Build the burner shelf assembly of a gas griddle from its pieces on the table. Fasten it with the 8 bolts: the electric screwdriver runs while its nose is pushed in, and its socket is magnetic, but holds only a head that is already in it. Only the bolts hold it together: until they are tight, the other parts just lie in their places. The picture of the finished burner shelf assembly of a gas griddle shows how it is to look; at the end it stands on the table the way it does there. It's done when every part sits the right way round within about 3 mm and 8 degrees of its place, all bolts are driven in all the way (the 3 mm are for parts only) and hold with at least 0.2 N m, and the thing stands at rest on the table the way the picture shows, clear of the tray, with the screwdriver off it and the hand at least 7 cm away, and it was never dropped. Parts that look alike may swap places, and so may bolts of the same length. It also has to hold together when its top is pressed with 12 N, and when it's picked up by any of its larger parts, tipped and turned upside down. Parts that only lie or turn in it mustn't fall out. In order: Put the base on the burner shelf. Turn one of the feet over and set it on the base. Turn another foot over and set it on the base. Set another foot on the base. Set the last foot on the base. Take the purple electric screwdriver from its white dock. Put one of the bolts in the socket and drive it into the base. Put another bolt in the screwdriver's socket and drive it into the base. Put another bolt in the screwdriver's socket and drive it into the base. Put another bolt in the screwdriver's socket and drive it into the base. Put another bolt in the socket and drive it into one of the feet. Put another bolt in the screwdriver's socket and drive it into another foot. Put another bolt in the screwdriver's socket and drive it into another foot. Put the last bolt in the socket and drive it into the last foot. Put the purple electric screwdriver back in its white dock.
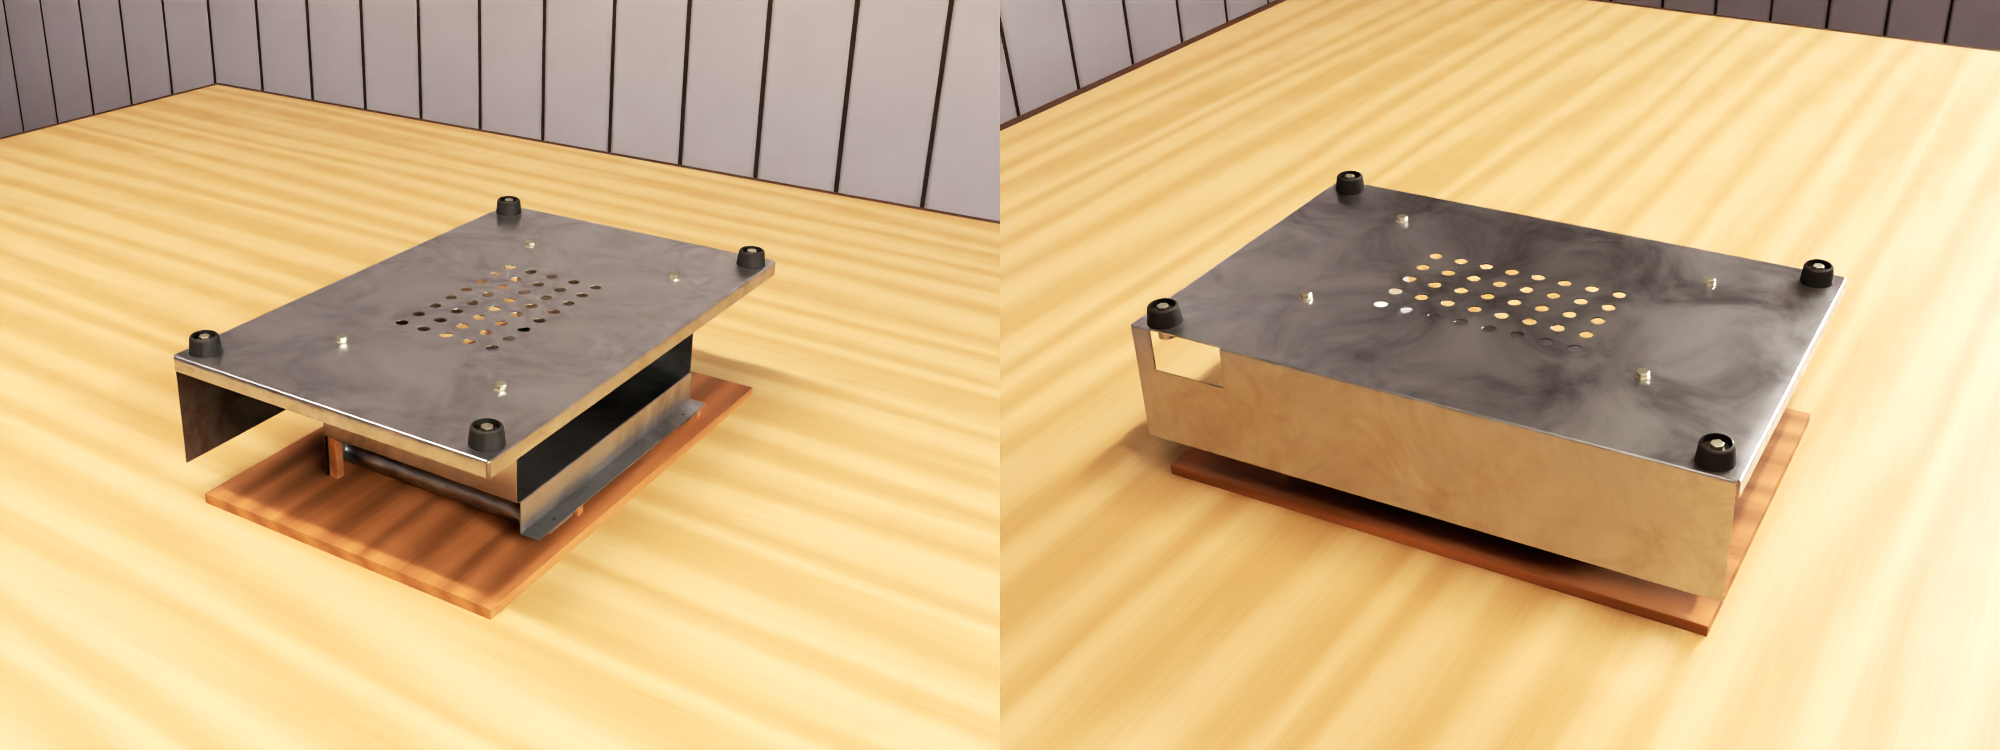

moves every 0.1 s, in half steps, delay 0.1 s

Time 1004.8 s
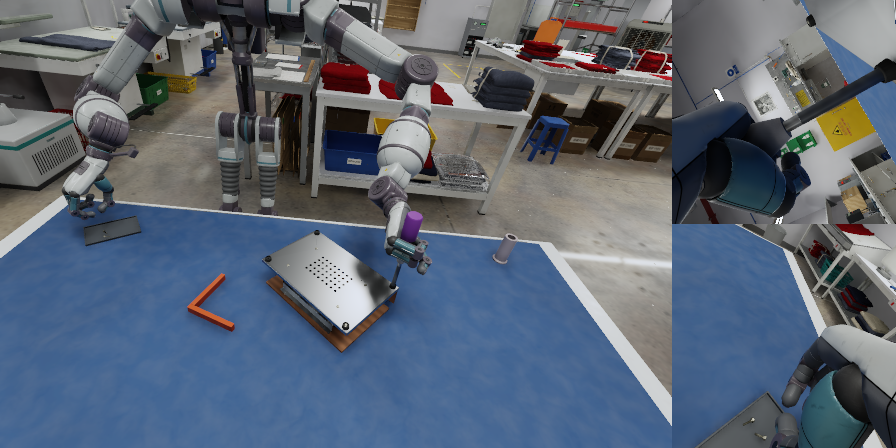C536 R332654448500600500448500415001t524543633i527574636m508554592e280607567 L562616380572502431569508572000t548426629i529453585m508453583e567556532

L500490502m500490489
L500492502
L502492500
L500494500
L500496502i501490486
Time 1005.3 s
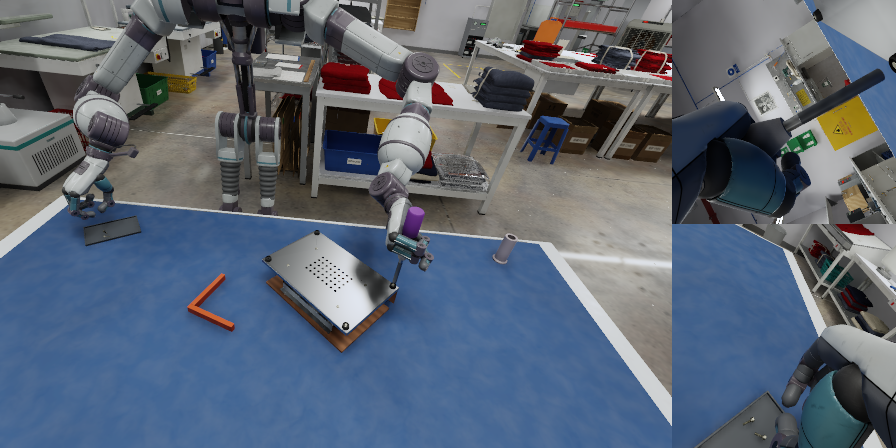C536 R332654448500600500448500415001t524543633i527574636m508554592e280607567 L563613380572502431569508572000t548426629i529453585m508453583e567555533

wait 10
Lm501490489
Li502490486
hold
hold
hold
hold
Lm500490489
hold
hold
hold
hold
hold
hold
L500498500
hold
hold
hold
hold
hold
Lm500490488
hold
hold
hold
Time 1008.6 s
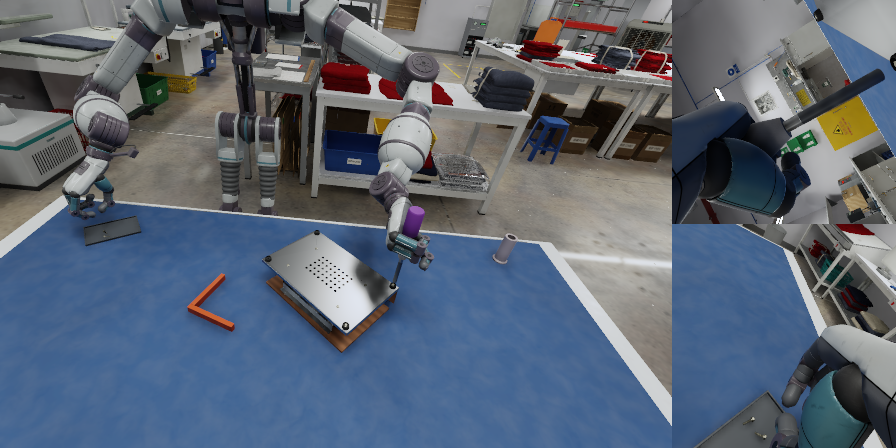C536 R332655448500600500448500415001t524543633i527574636m508554592e280607567 L562613380572502431569508572000t548426629i529453585m508453583e568554533

Lm500490489
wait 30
Lm501490490
hold
hold
hold
Lm500490489
hold
hold
hold
hold
hold
hold
hold
hold
hold
hold
Lm500490489
hold
hold
hold
hold
hold
hold
hold
hold
hold
hold
hold
hold
hold
hold
hold
hold
hold
Li501491486
hold
hold
hold
hold
hold
hold
hold
hold
hold
hold
hold
hold
hold
hold
hold
Li502491486
hold
hold
hold
hold
hold
hold
hold
hold
hold
hold
hold
hold
R500506500500500502500
R500522500499498506500
R502544502499496510500
R504566503500496516500
